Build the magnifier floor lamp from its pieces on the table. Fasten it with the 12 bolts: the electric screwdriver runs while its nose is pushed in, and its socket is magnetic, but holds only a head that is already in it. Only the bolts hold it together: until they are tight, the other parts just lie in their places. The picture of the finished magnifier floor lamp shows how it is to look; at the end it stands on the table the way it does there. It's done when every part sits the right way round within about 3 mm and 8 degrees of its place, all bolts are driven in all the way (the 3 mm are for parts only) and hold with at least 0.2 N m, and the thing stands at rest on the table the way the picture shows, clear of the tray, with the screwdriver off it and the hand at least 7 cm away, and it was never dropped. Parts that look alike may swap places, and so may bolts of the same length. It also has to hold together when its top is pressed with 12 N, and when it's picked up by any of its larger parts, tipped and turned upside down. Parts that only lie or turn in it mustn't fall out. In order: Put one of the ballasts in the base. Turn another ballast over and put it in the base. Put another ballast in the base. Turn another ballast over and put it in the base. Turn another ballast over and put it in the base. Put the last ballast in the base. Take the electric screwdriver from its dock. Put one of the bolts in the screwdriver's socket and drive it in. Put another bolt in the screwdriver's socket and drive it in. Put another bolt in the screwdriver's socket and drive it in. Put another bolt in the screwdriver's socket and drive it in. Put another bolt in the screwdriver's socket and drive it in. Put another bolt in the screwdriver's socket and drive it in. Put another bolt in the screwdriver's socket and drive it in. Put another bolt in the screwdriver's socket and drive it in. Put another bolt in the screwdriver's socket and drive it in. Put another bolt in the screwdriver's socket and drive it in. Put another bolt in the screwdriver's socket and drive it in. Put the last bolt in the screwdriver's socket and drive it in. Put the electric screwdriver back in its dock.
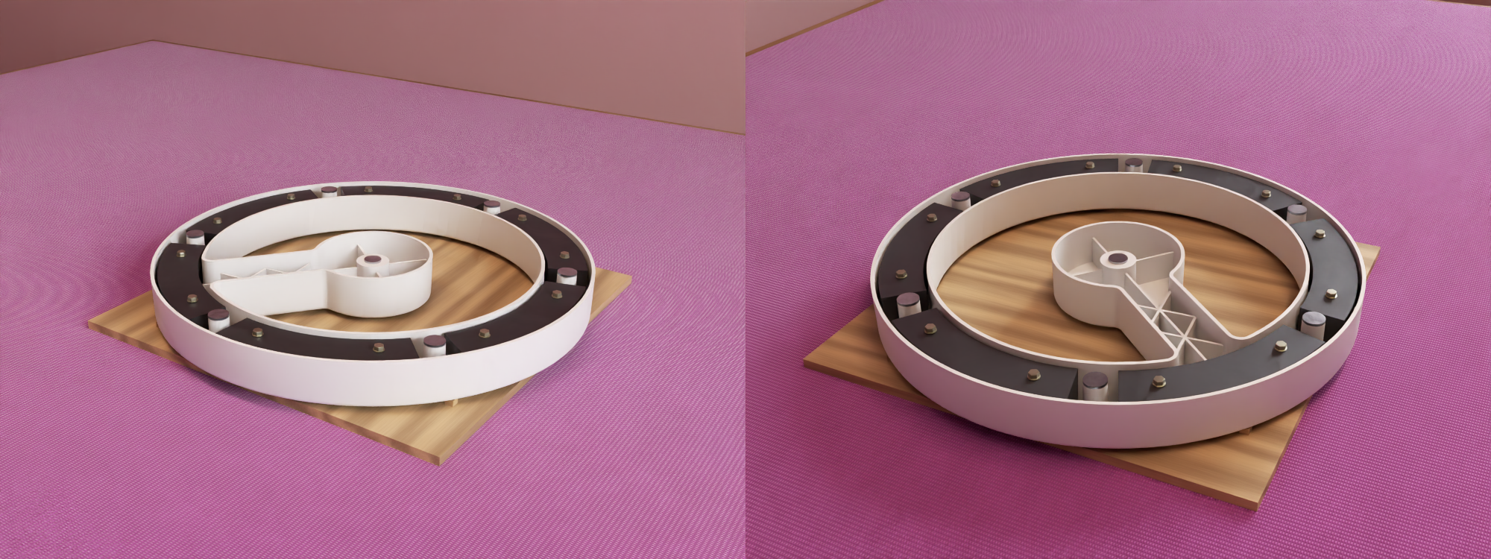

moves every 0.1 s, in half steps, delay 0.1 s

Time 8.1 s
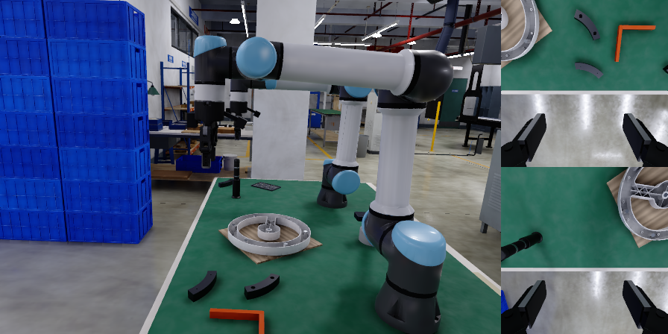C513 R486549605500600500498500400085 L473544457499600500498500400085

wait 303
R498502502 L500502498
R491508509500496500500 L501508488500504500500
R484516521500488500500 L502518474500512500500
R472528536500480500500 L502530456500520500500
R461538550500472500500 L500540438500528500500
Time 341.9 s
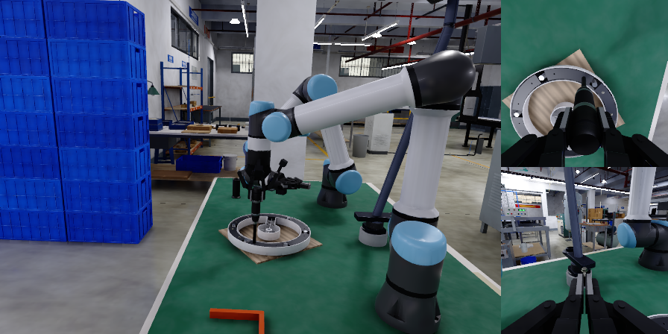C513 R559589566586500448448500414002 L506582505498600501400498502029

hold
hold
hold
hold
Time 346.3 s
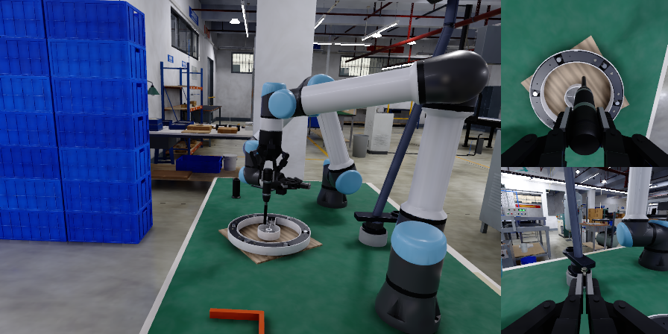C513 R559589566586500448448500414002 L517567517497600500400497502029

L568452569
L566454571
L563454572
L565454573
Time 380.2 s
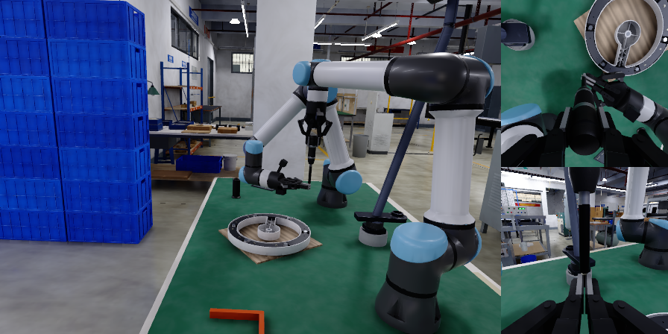C513 R559590566586501448448499414001 L561545565498600502400498502029

L502500500
L502498500
hold
L500502500
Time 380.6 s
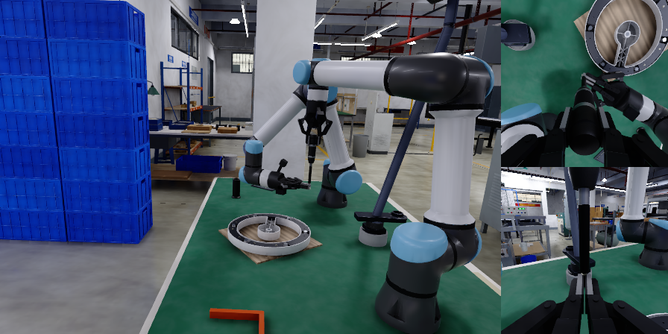C513 R559589566586501449449500414001 L561544565498600502400498502029

hold
hold
hold
hold
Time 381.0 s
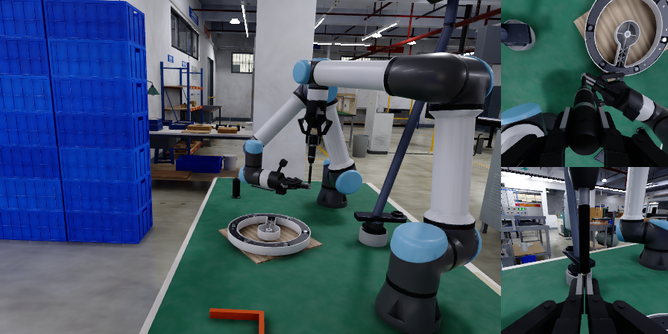C513 R559589566586501449449500414001 L561544565498600502400498502029

hold
hold
hold
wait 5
L500500500
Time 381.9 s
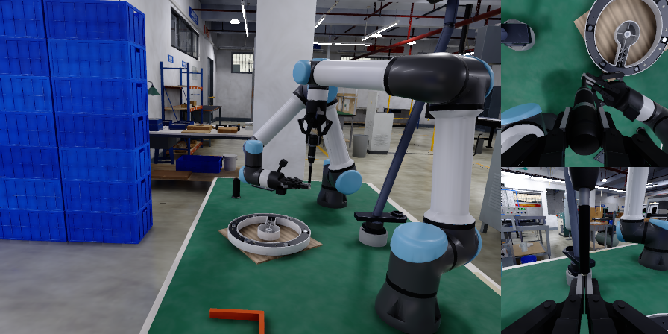C513 R559589566586500449449500414001 L561544565498600502400498502029

L500494500
L500486500
L500476500
L500470500
L500474500
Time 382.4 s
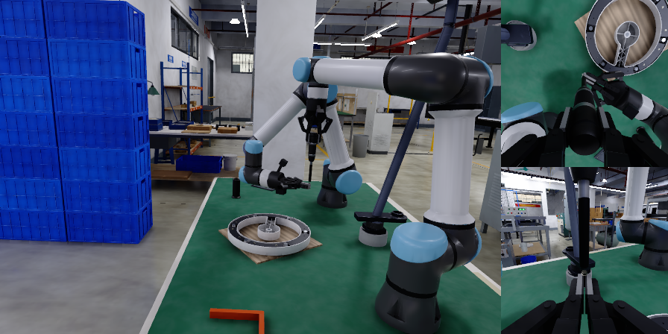C513 R559589566586500449449500414001 L561541564498600502400498502029

L500482500
L500490500
hold
hold
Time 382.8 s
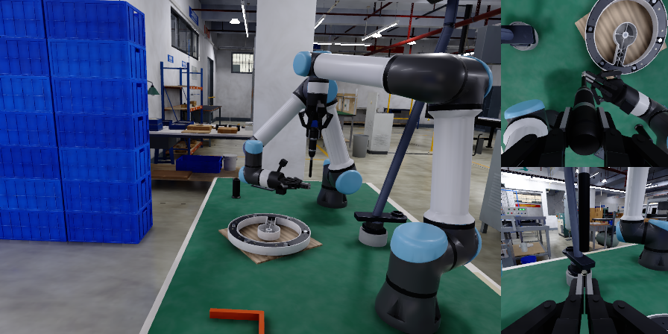C513 R559589566586500449449500414001 L561537564498600502400498502029

hold
hold
hold
hold
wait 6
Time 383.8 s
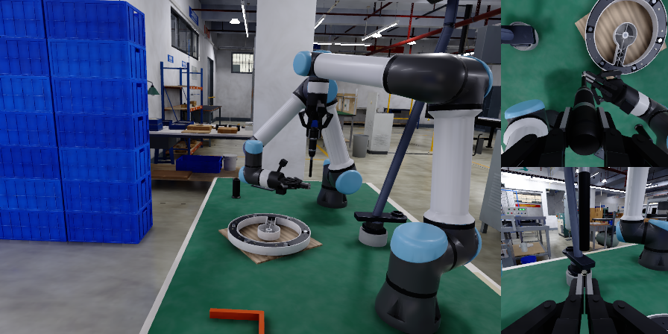C513 R559589566586500449449500414002 L561537564498600502400498502029

hold
hold
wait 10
R496500502
R489500507
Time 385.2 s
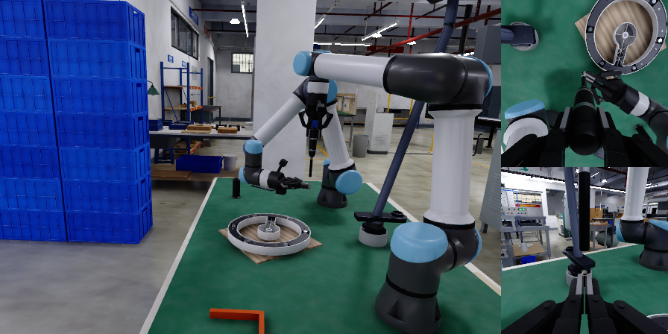C513 R559589566586500449449500414002 L561537564498600502400498502029

R480504522504500504500
R474506544509502511500
R474510566512502519500
R476516582516502526500
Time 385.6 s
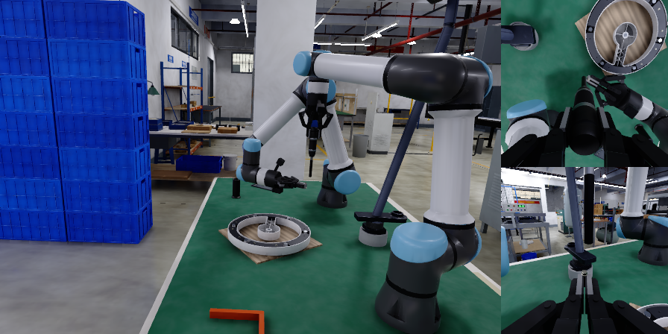C513 R554590573585507448448500415002 L561537564498600502400498502029

R479522592519500528500
R478526598521500530500
R480526601521500530500
R482524603521500530500
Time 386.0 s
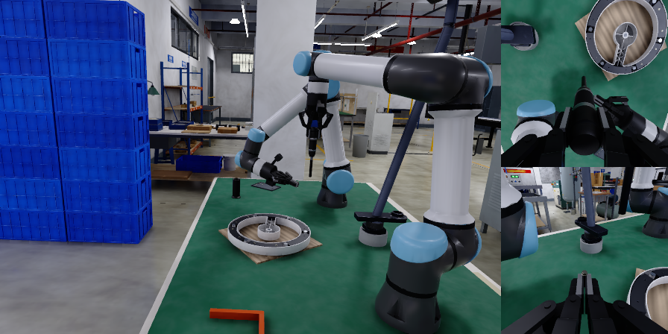C513 R549595593580531449446501416002 L561537564499600502400498502029

R482522605521500530500
R480522603521498530500
R480526601523498530500
R480528601523500532500
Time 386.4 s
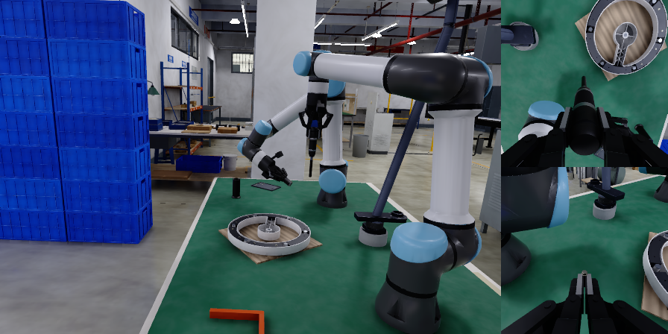C513 R545600615570555454445501417002 L561537564499600502400498502029

R482530607523500532500
R483528609521498530500
R485526611521500530500
R483522609523500530500
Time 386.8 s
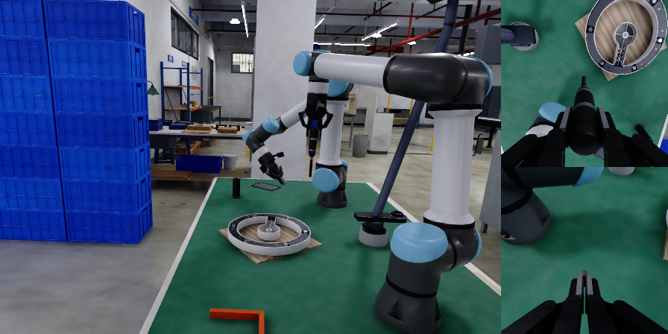C513 R541606639555575463443501418002 L561537564499600502400498502029

R482522605523500530500
R482524603523500530500
R482526607523500530500
R478526608523500530500
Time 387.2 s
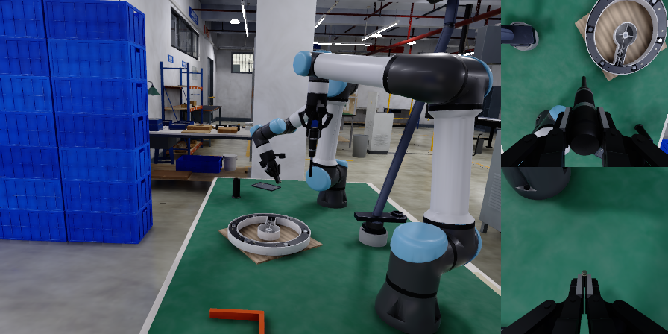C513 R538611662536590475442501419002 L561537564498600502400498502029

R474524606523500532500
R474524602523500532500
R477526592523500528500
R482528583522502526500
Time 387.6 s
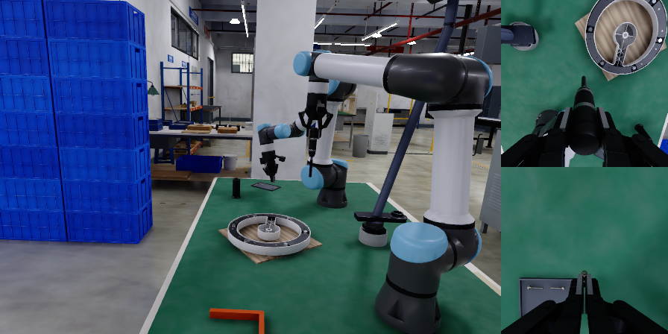C513 R533616684515598489441500419002 L561537564498600502400498502029

R486526565518500524500
R492524541512500517500
R496518522507500509500
R497510510504500504500
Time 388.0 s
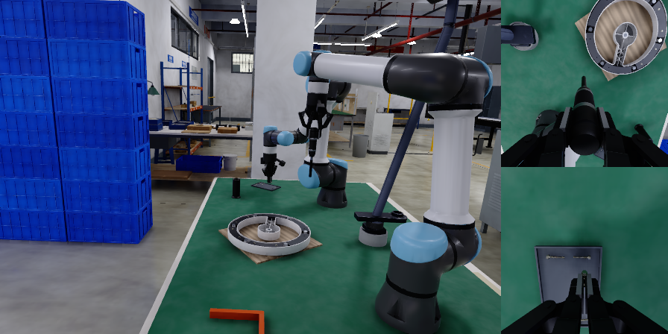C513 R530622696501600499440500420002 L561537564498600502400498502029

hold
R500502500502500500500
hold
hold
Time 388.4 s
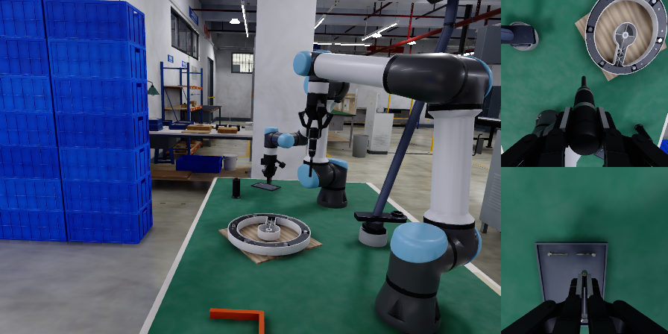C513 R530623697501600500440500420002 L561537564498600502400498502029

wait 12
R500502500
R502506500
R502508500
R500510500
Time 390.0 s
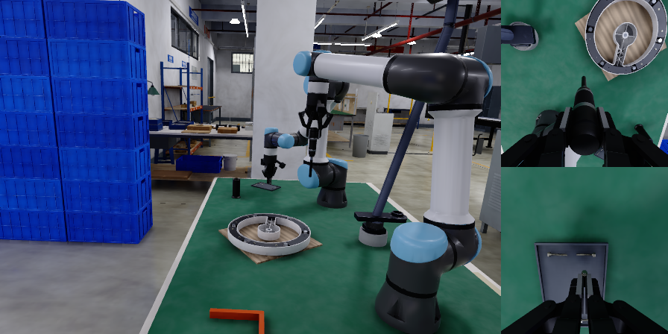C513 R530624697501600500440500420002 L561537564498600502400498502029

R500512500
R500512500
R500510500
R500510500
